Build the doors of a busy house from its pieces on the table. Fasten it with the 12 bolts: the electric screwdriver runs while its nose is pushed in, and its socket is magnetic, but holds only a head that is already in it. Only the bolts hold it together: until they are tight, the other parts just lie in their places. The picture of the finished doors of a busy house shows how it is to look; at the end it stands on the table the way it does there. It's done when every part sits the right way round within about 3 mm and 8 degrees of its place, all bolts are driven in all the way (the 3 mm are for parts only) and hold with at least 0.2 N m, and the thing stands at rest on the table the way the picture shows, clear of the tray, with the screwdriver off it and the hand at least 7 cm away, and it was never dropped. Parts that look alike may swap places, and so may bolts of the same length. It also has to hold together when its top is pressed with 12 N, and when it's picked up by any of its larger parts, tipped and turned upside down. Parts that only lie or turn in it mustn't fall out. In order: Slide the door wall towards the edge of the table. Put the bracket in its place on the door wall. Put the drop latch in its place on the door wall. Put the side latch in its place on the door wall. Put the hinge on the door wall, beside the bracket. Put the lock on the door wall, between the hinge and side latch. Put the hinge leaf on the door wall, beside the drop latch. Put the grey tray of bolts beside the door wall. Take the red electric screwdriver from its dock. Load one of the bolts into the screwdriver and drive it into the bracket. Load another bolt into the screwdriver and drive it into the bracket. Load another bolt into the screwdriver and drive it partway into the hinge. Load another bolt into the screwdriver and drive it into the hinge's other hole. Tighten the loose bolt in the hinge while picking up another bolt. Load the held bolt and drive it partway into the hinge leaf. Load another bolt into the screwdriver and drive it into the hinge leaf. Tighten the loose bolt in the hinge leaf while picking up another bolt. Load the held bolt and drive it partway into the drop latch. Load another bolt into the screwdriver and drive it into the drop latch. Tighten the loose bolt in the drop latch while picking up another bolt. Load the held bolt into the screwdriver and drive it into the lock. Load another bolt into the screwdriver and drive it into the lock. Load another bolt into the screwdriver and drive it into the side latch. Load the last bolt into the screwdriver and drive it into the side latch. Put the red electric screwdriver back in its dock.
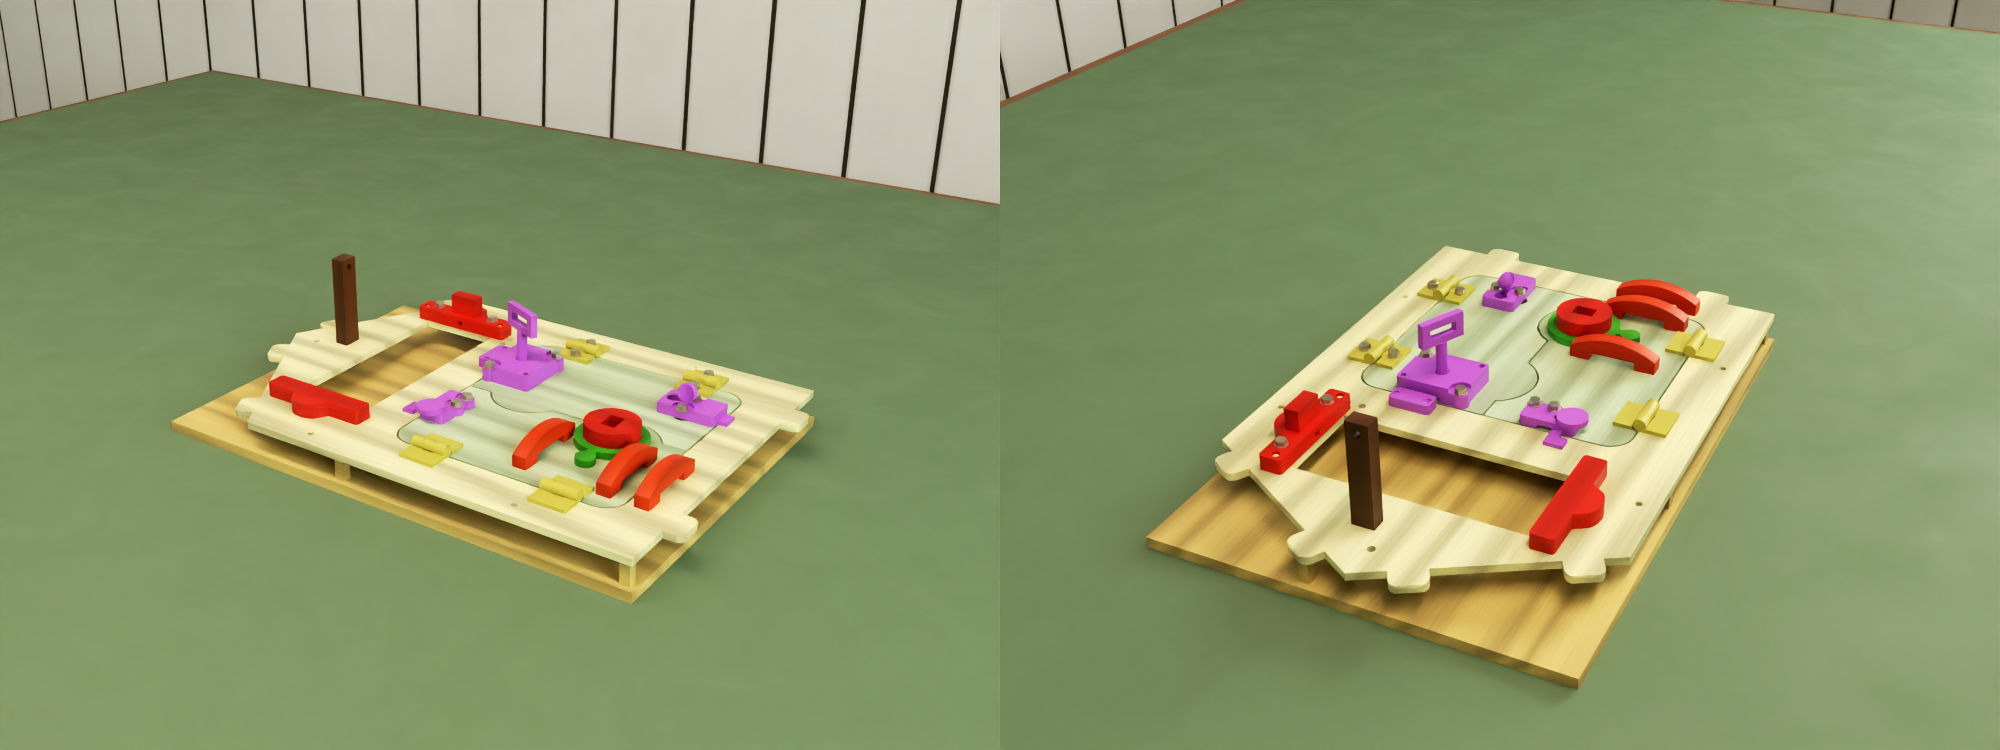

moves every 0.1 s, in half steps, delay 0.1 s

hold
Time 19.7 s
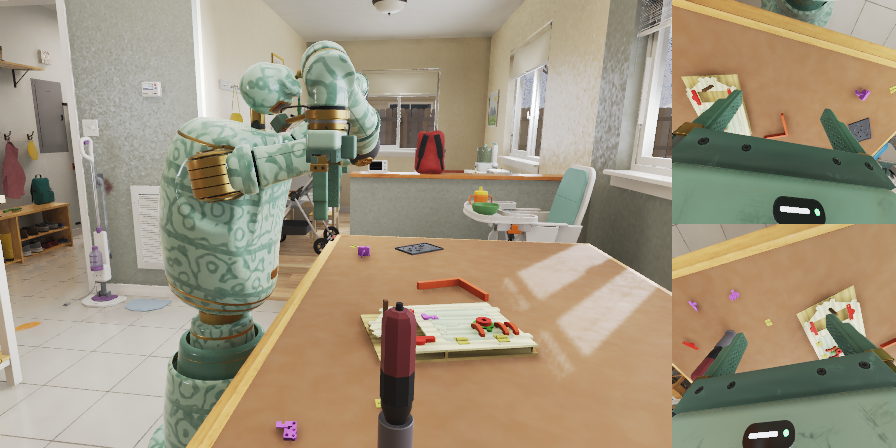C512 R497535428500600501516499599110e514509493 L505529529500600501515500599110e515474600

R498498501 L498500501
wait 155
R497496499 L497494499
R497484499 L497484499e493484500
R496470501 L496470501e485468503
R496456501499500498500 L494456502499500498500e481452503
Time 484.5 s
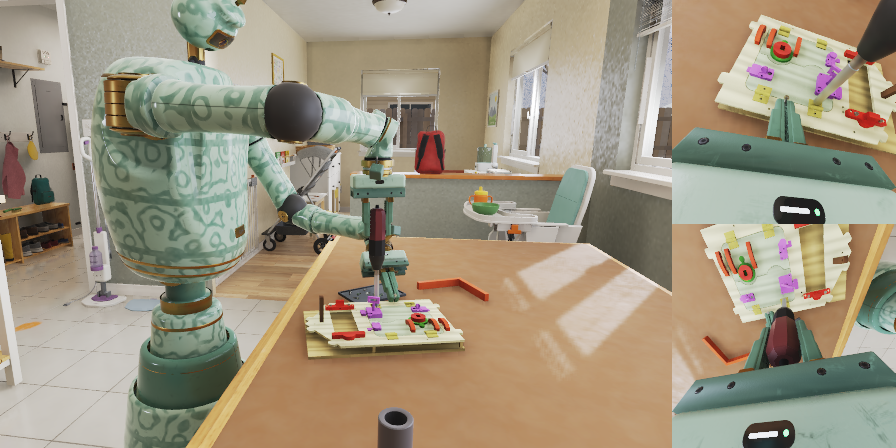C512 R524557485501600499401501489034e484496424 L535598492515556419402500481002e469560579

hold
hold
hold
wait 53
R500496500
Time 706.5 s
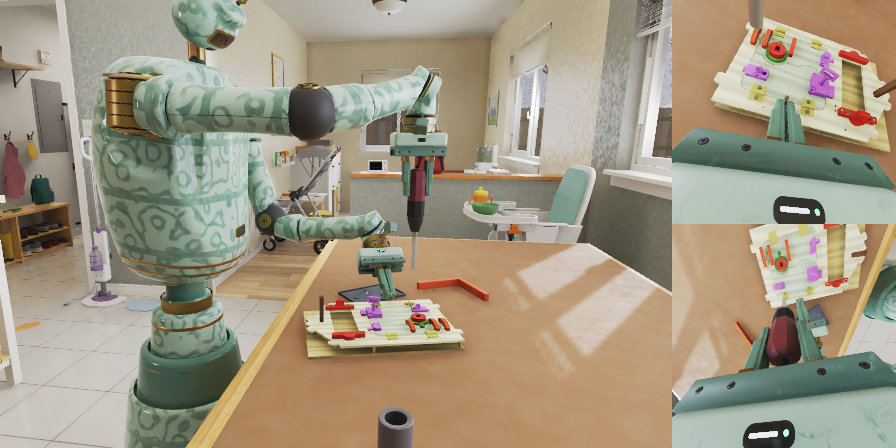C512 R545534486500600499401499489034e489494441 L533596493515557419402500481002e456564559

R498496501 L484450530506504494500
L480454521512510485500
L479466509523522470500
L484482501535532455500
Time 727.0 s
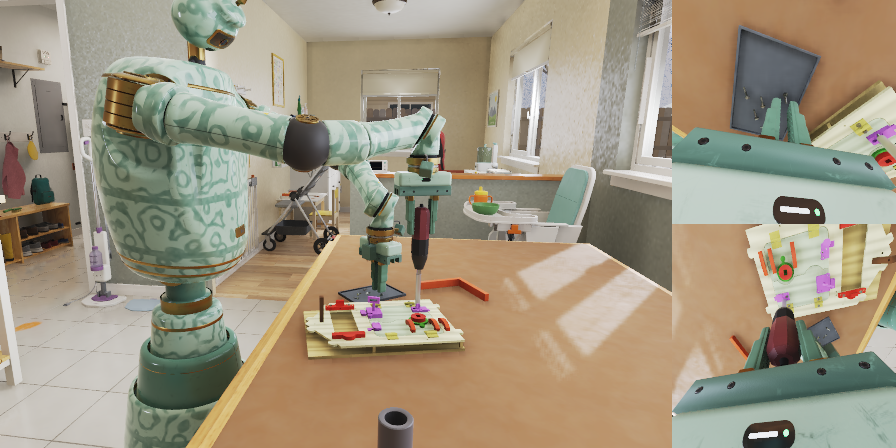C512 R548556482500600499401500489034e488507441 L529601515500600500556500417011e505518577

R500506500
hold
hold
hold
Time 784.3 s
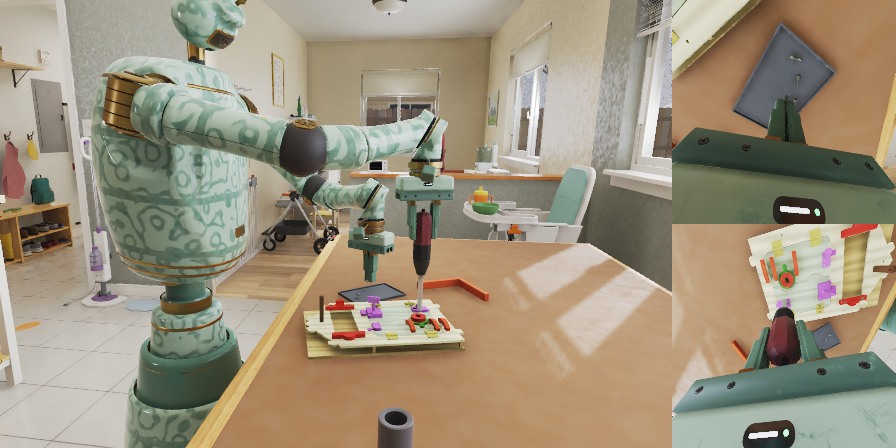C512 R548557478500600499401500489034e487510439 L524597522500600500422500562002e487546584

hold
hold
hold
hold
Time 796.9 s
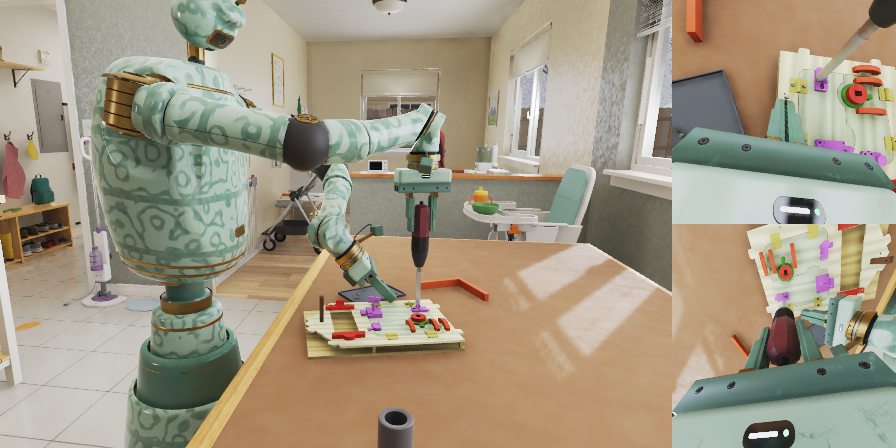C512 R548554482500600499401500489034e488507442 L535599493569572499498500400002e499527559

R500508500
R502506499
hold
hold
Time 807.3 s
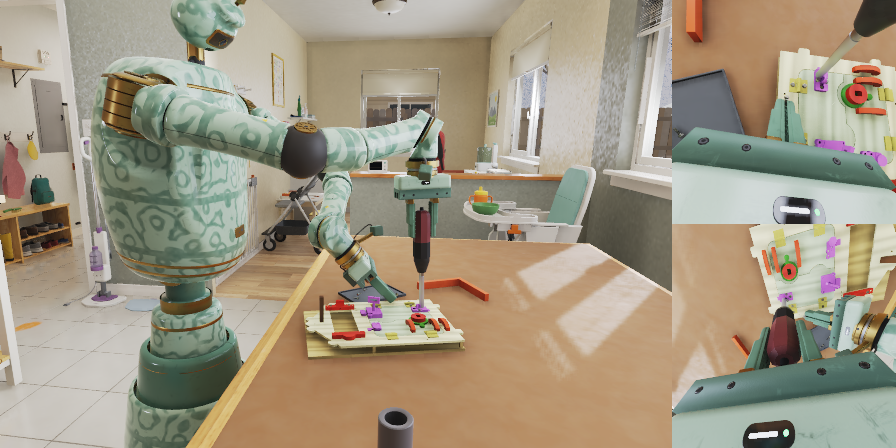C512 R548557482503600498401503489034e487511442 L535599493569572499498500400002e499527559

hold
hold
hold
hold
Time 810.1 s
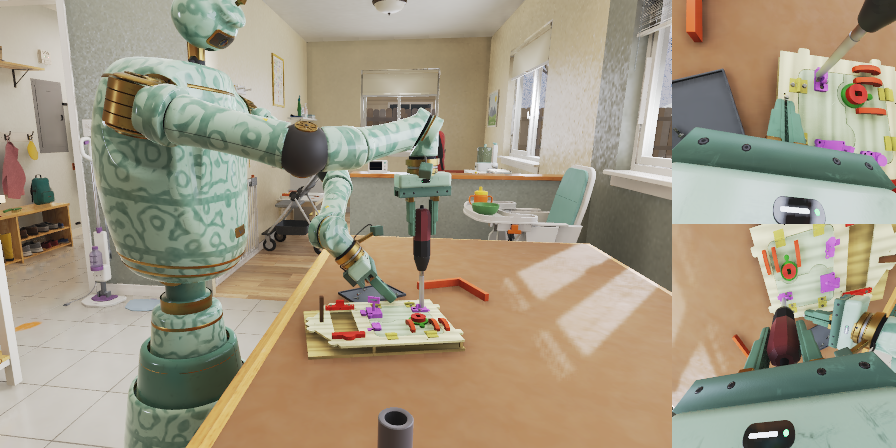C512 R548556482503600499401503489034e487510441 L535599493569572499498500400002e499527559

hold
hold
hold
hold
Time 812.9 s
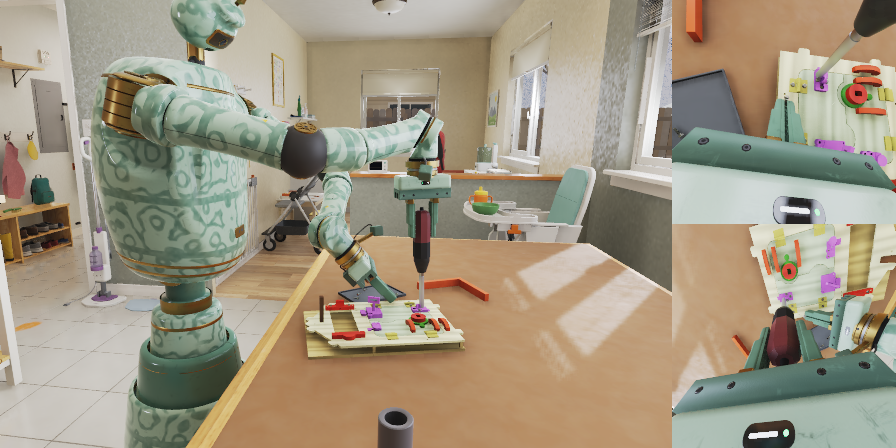C512 R548557482503600499401503489034e487511442 L535599493569572499498500400002e499527559

hold
hold
hold
hold
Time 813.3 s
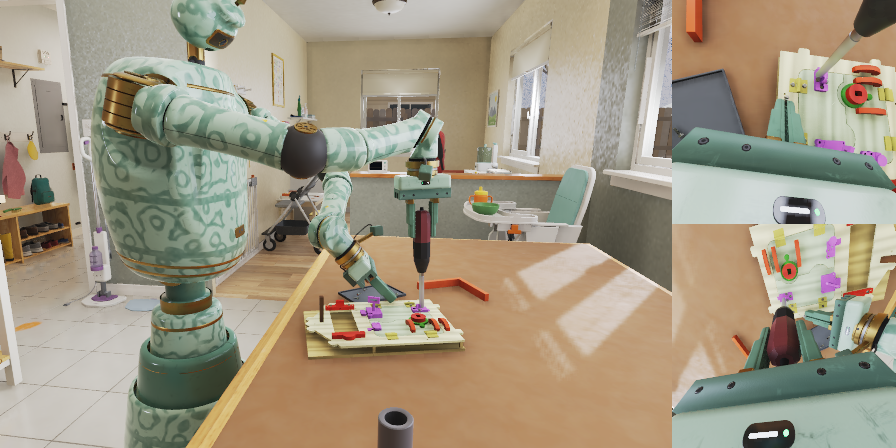C512 R548557482503600499401503489034e487511442 L535599493569572499498500400002e499527559

hold
hold
hold
hold
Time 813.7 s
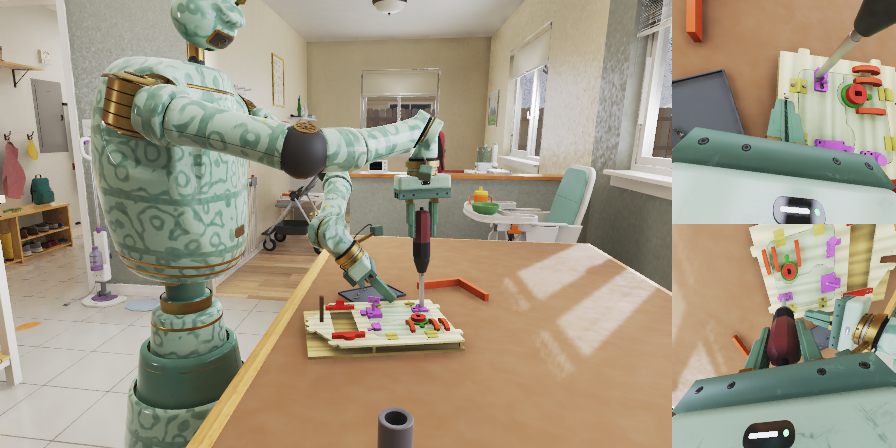C512 R548557482503600499401503489033e487511442 L535599493569572499498500400002e499527559

hold
hold
hold
hold
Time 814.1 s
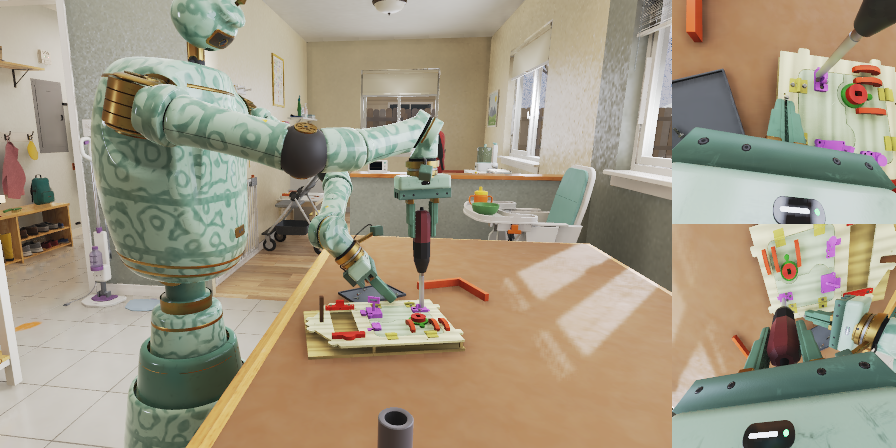C512 R548557482503600499401503489034e487511442 L535599493569572499498500400002e499527559

hold
hold
hold
hold
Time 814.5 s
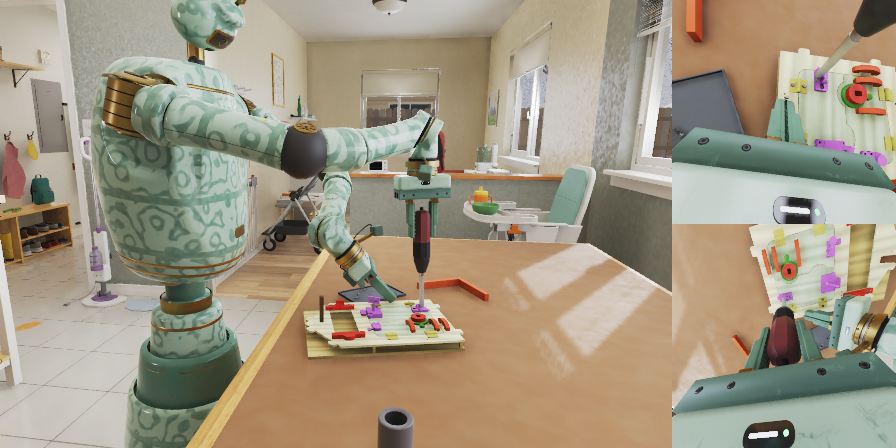C512 R548557482503600499401503489034e487511442 L535599493569572499498500400002e499527559

hold
hold
hold
hold
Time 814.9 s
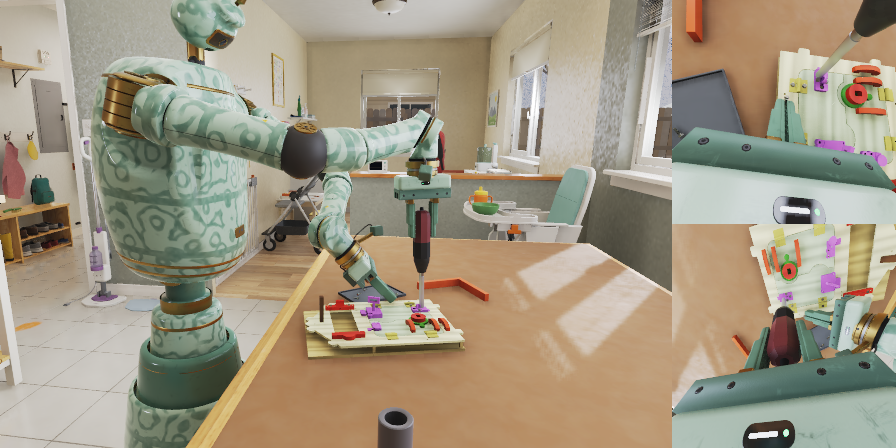C512 R548557482503600499401503489034e487511442 L535599493569572499498500400002e499527559

hold
R496508498
R496506498
R496502498
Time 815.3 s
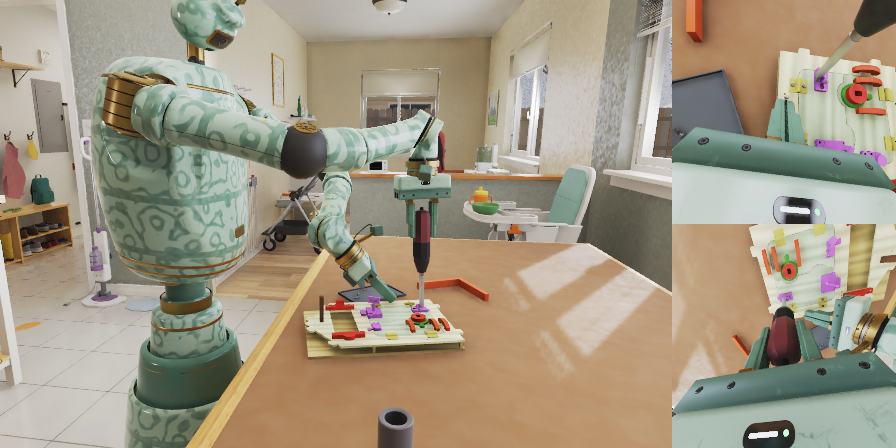C512 R548557482503600499401503489034e487511442 L535599493569572499498500400002e499527559

R496500498
R494498499
R496498498
R496498498
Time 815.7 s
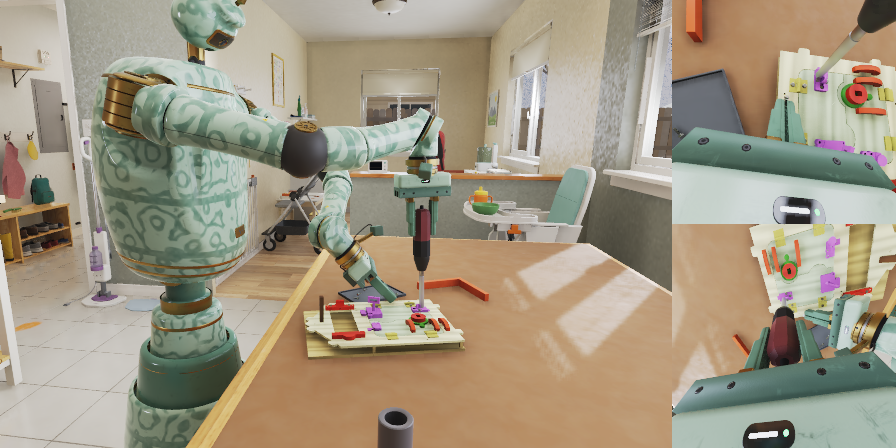C512 R548556482503600499401503489034e487510441 L535599493569572499498500400002e499527559

hold
hold
hold
hold
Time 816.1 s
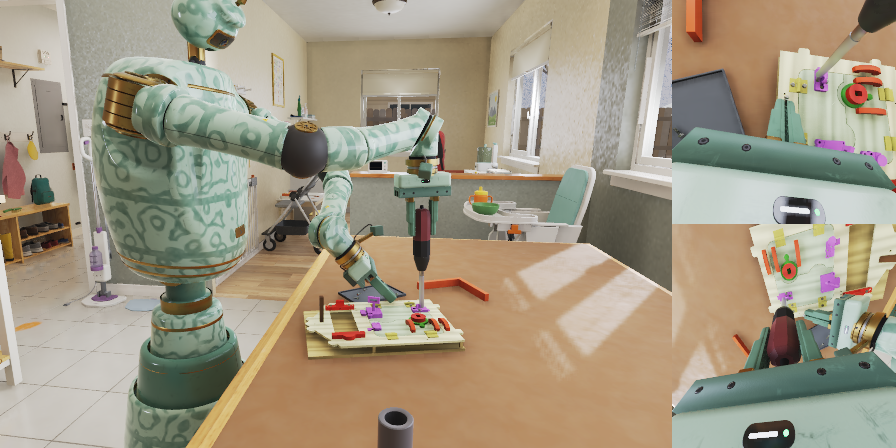C512 R548556482503600499401503489034e487510441 L535599493569573499498500400002e499527559

hold
R497502499
R497506499
R494512499
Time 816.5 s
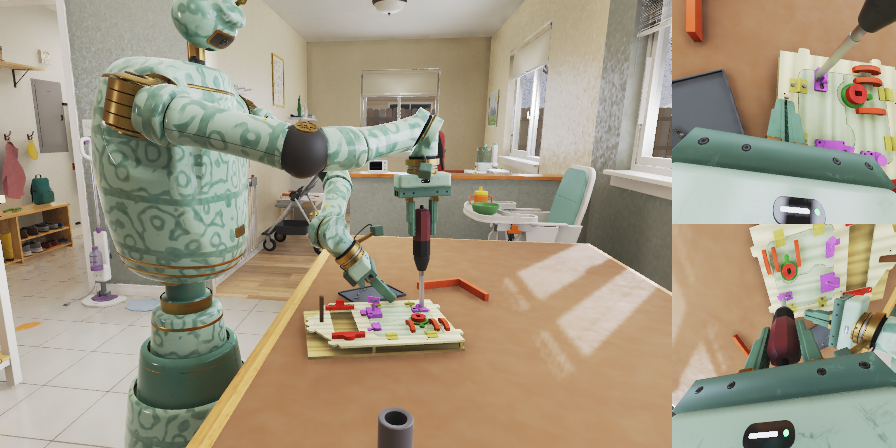C512 R548556482503600499401503489034e487510441 L535599493569573499498500400002e499527559

R496514498
hold
hold
R496510498
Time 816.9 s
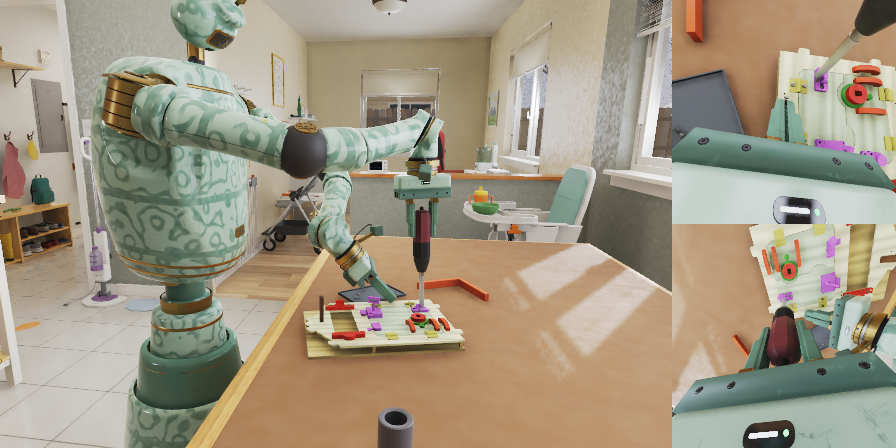C512 R548557482503600499401503489034e487511442 L535599493569572499498500400002e499527559

hold
R496510498
hold
hold
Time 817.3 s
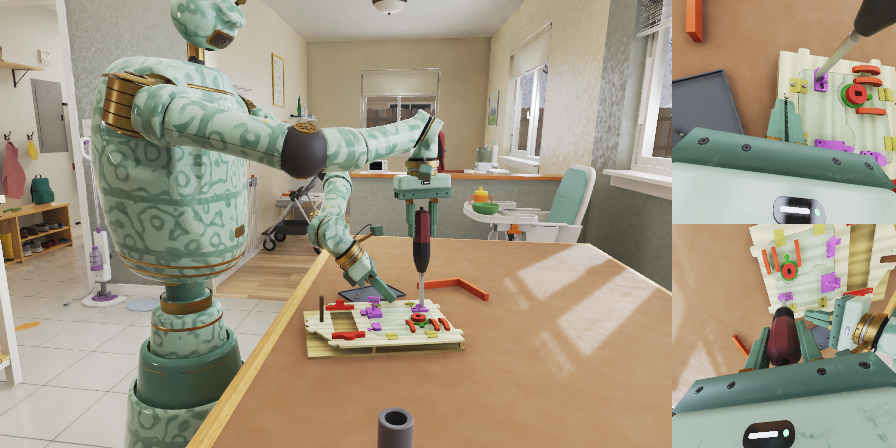C512 R548557482503600499401503489034e487511442 L535599493569572499498500400002e499527559

hold
hold
R496510498
hold
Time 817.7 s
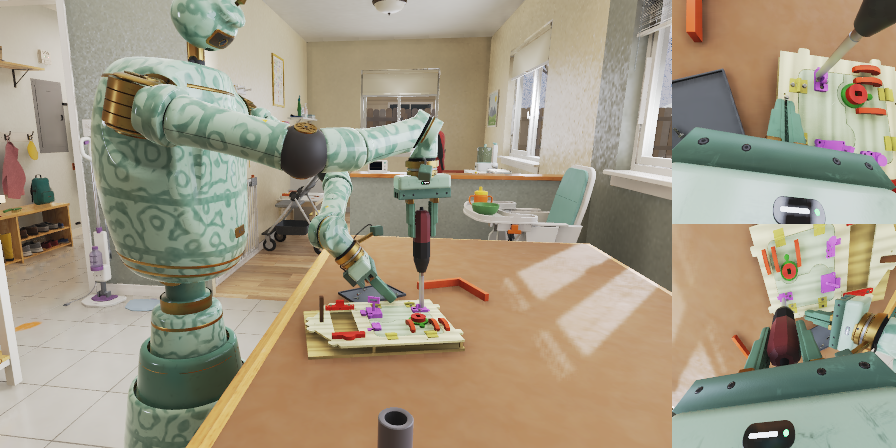C512 R548557482503600499401503489034e487511442 L535599493569572499498500400002e499527559

hold
R496512498
hold
hold
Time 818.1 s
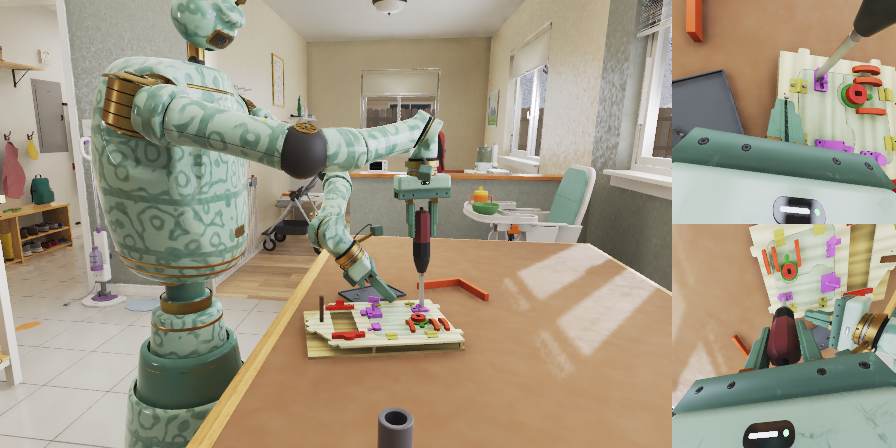C512 R548557482503600499401503489034e487511442 L535599493569572499498500400002e499527559

hold
hold
hold
hold
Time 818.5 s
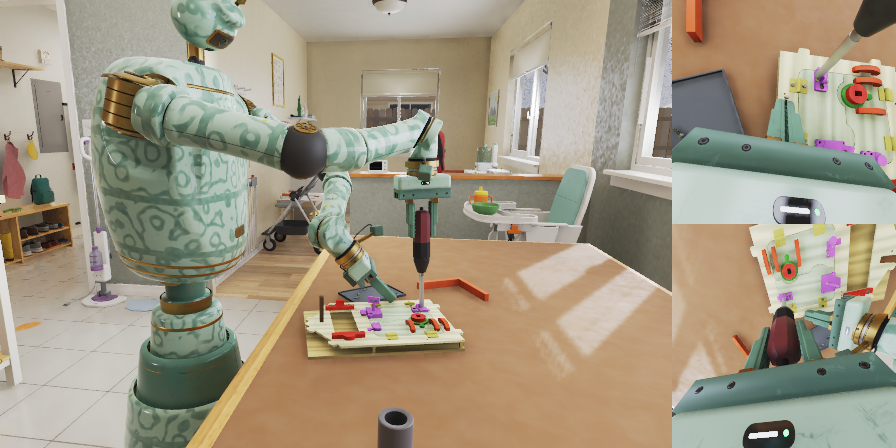C512 R548557482503600499401503489034e487511442 L535599493569572499498500400002e499527559

hold
hold
hold
hold
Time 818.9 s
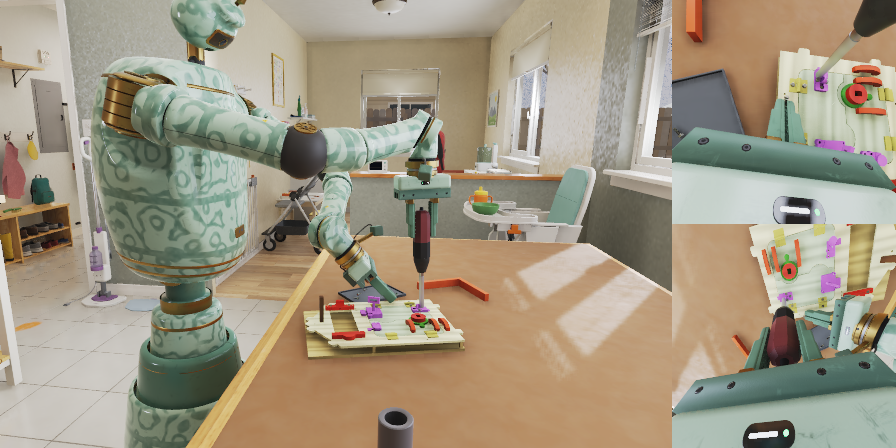C512 R548557482503600499401503489034e487511442 L535599493569572499498500400002e499527559

hold
hold
hold
hold
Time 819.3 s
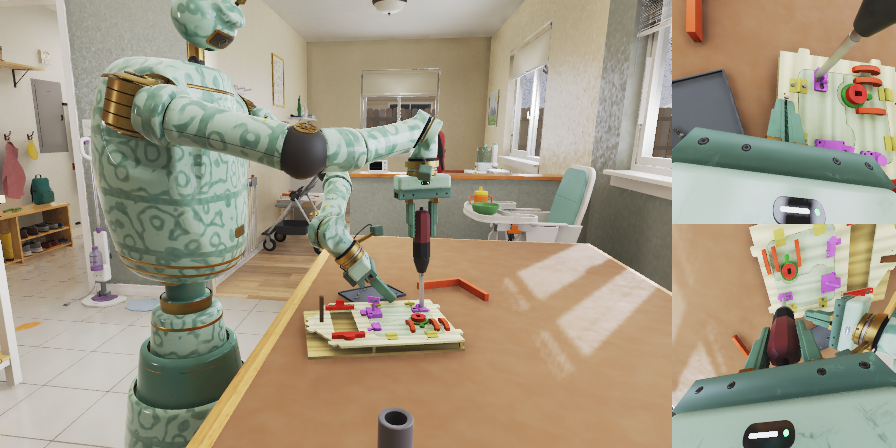C512 R548557482503600499401503489034e487511442 L535599493569572499498500400002e499527559

hold
hold
hold
hold
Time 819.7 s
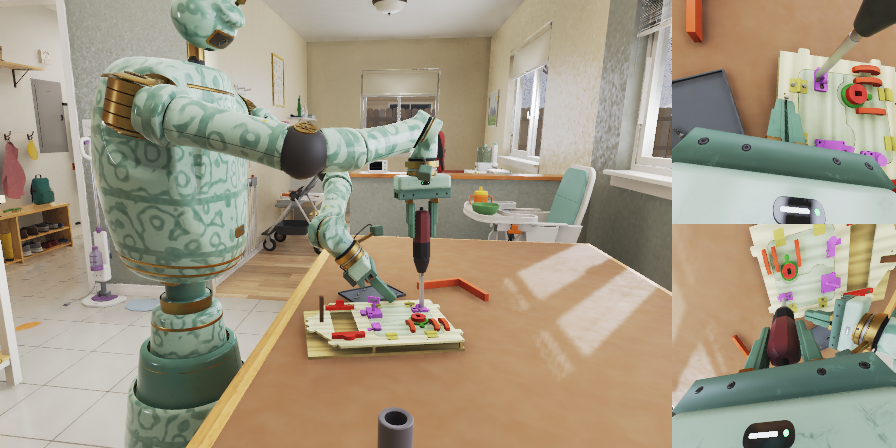C512 R548557482503600499401503489034e487511442 L535599493569572499498500400002e499527559

hold
hold
hold
hold
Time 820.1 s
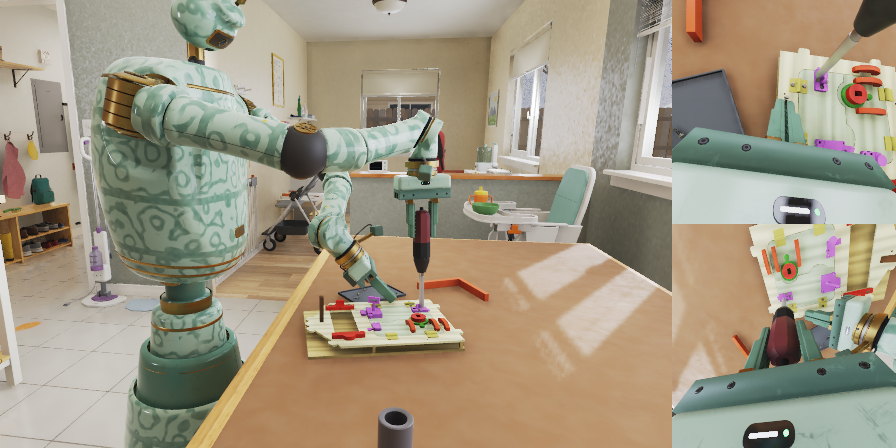C512 R548557482503600499401503489034e487511442 L535599493569572499498500400002e499527559

hold
hold
hold
hold
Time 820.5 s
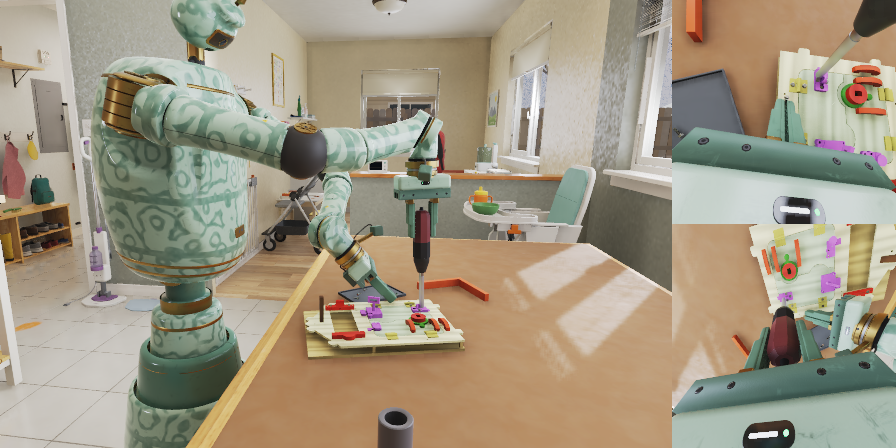C512 R548557482503600499401503489034e487511442 L535599493569572499498500400002e499527559

hold
hold
hold
hold
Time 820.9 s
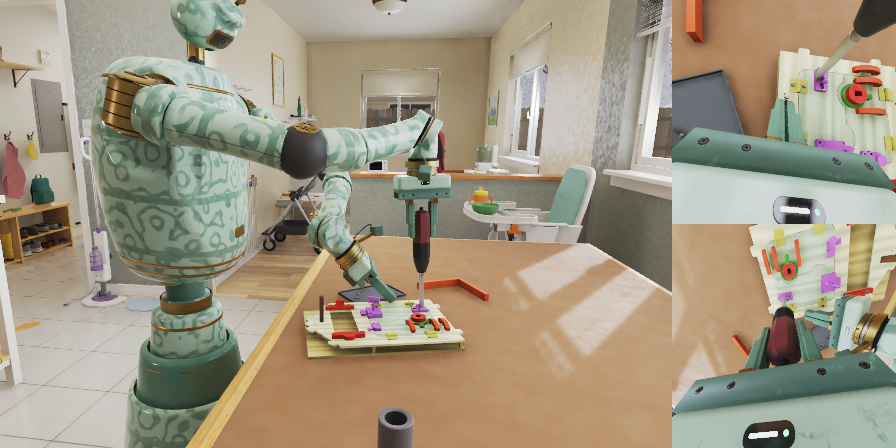C512 R548557482503600499401503489034e487511442 L535599493569572499498500400002e499527559

hold
hold
hold
R498510497
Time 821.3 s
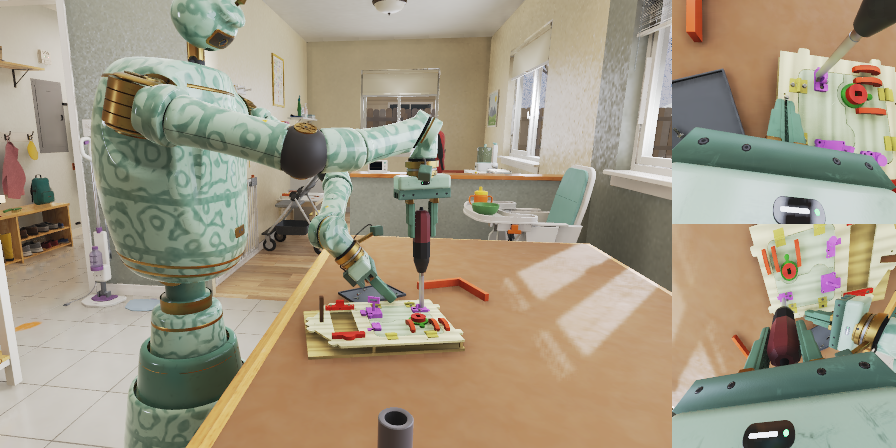C512 R548557482503600499401503489034e487511442 L535599493569572499498500400002e499527559

R499508498
R502506499
R504504499
R504498499
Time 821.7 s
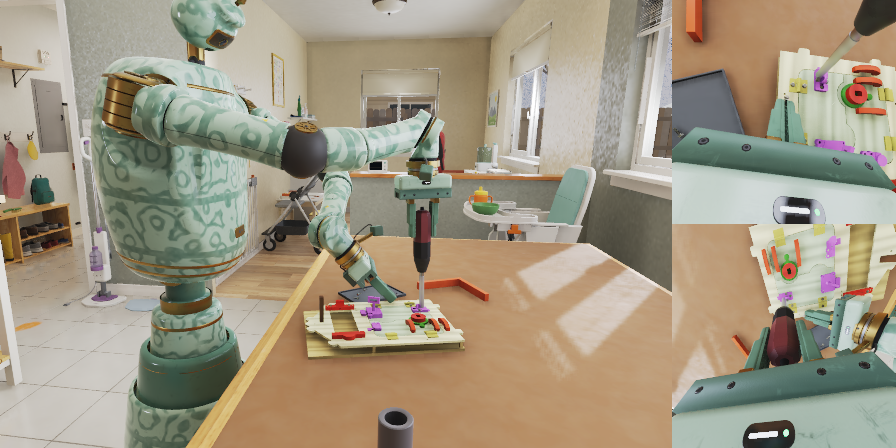C512 R549557482502600499401502489034e487511442 L535599493569572499498500400002e499527559

R504492499
R503490501
R503488501
R500488500
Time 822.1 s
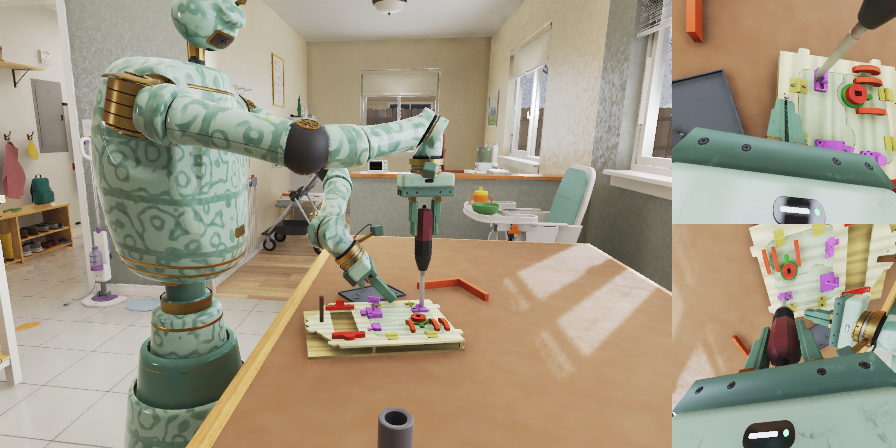C512 R549556482500600499401500489034e488509444 L535599493569572499498500400002e499527559

hold
hold
hold
hold
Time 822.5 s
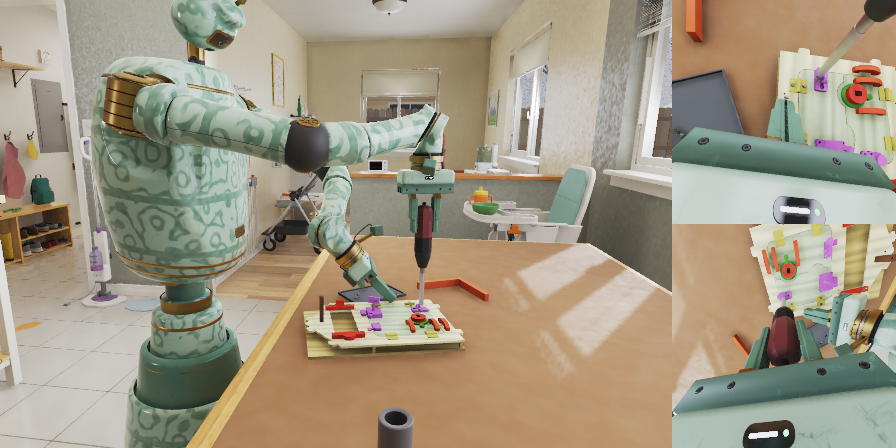C512 R549555483500600499401500489034e488508444 L535599493569572499498500400002e499527559

hold
hold
hold
hold
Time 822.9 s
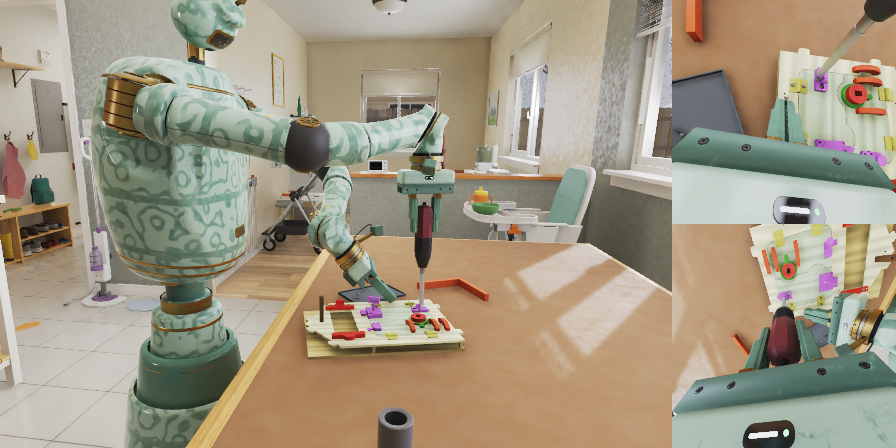C512 R549555483500600499401500489034e488508444 L535599493569572499498500400002e499527559

hold
hold
hold
hold
hold
hold
hold
hold
hold
hold
hold
hold
hold
hold
hold
hold
hold
hold
hold
hold
R502498499
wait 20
R500494500
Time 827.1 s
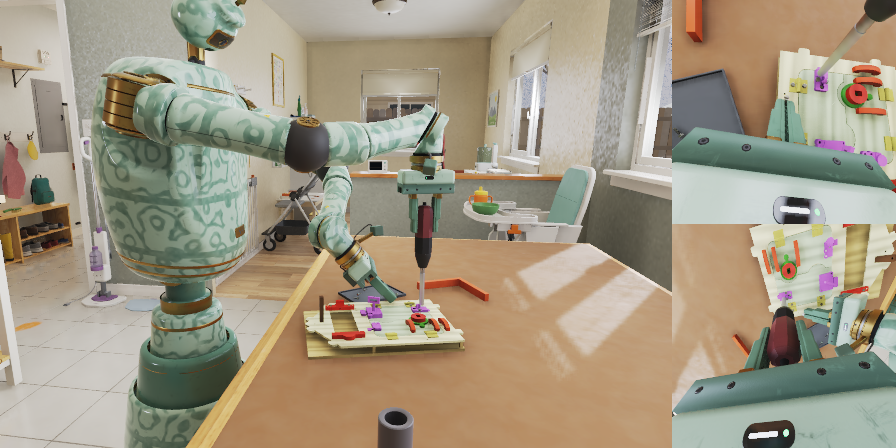C512 R549555483500600499401500489034e488508444 L535599493569572499498500400002e499527559

R500490500
R502486499
R502488499
R497492499
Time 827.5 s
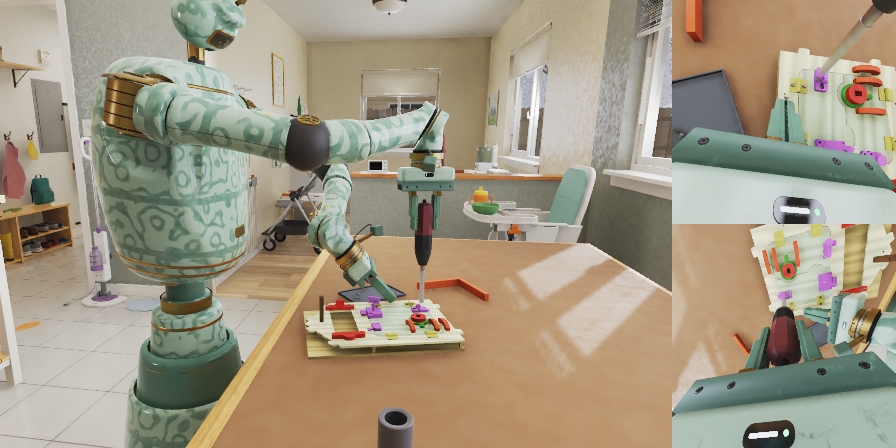C512 R549553483500600499401500489034e488507444 L535599493569572499498500400002e499527559

R493498500
R490500499
R490500499
hold
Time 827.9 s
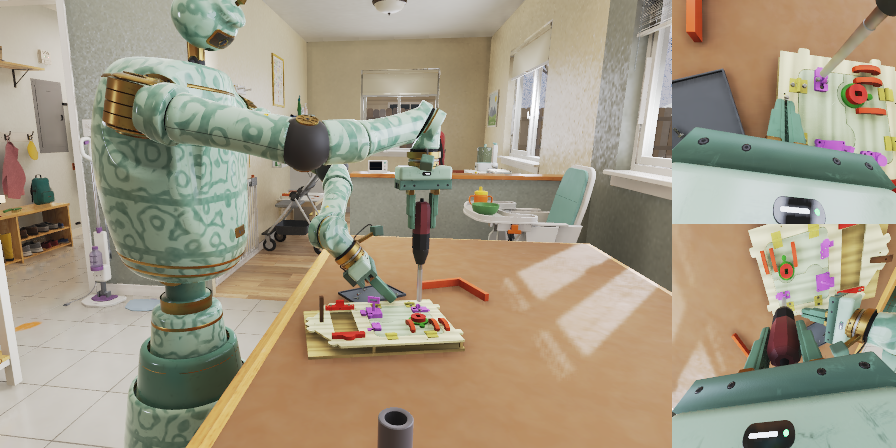C512 R548553483500600498401500489034e488508443 L535599493569572499498500400002e499527559

hold
hold
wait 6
R500500500
hold
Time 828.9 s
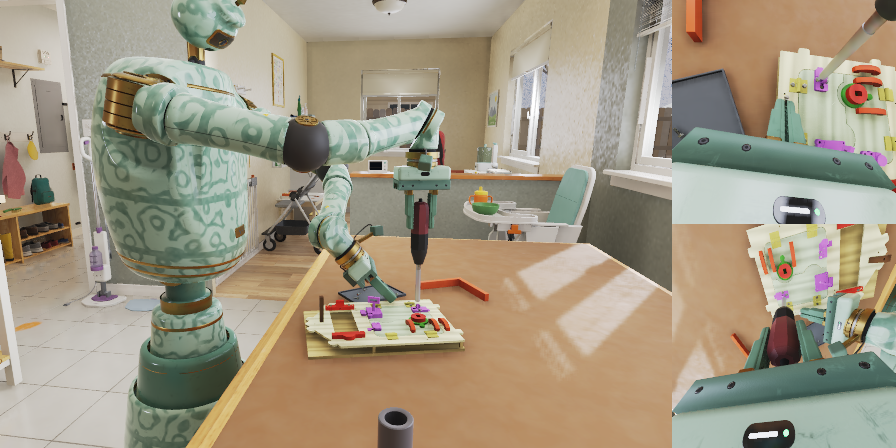C512 R547553483500600499401500489034e488508442 L535599493569572499498500400002e499527559

R503502501
R503502501
R503502501
R501502502
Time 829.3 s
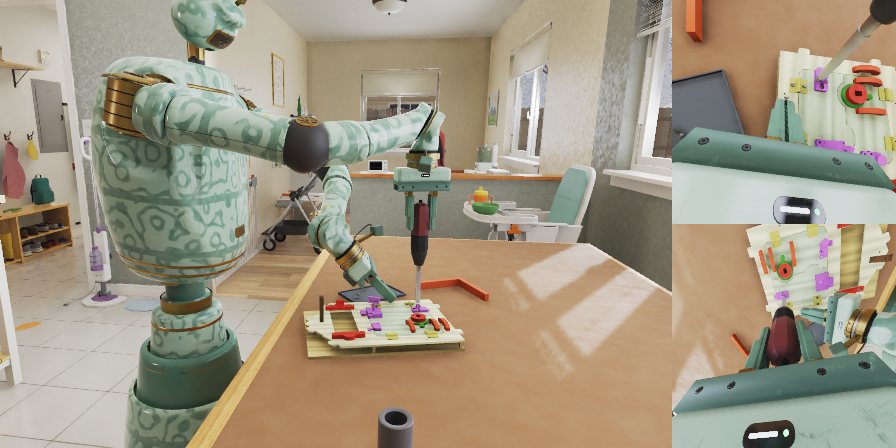C512 R547553483500600499401500489034e488508442 L535599493569572499498500400002e499527559

hold
hold
R502498499
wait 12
R501498497
hold
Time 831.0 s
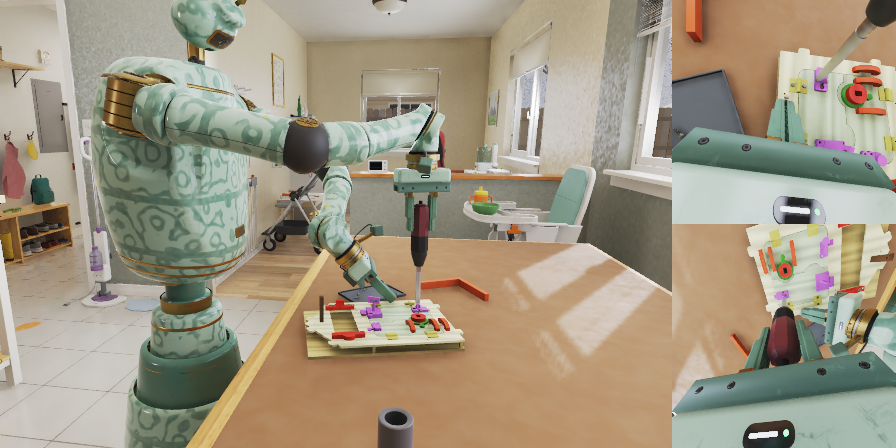C512 R547554483500600499401500489034e488509442 L535599493569572499498500400002e499527559

hold
R500498500
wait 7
R502500499
R502502499
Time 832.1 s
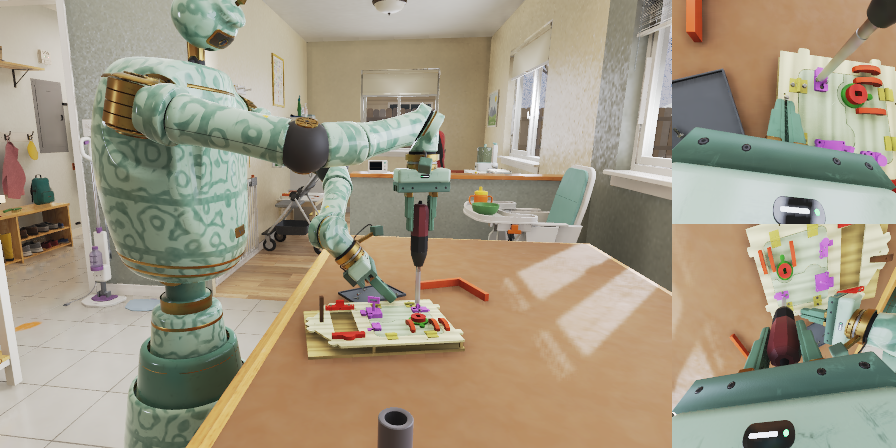C512 R547554483500600499401500489034e487509442 L535599493569572499498500400002e499527559

R502504499
R502506499
R502508499
hold
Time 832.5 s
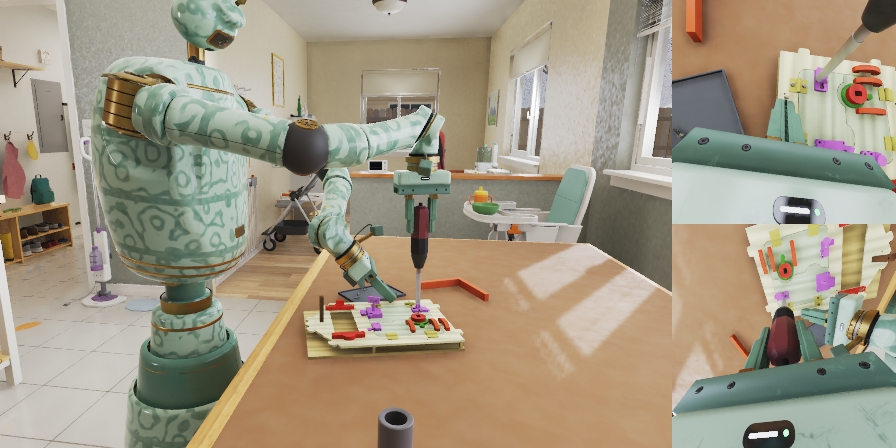C512 R547555483500600499401500489034e487509442 L535599493569572499498500400002e499527559

R502506499
hold
hold
hold
